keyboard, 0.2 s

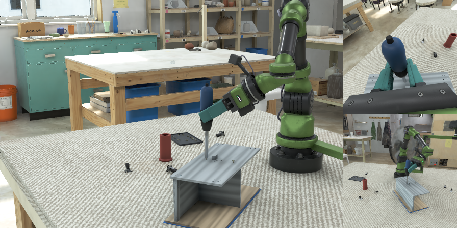R 88 292 1228, -80 52 28, 33 0 94, 33. Camera 540, 0 23 97, 100 2 0

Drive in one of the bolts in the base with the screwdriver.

> d1 f1 w3 x33
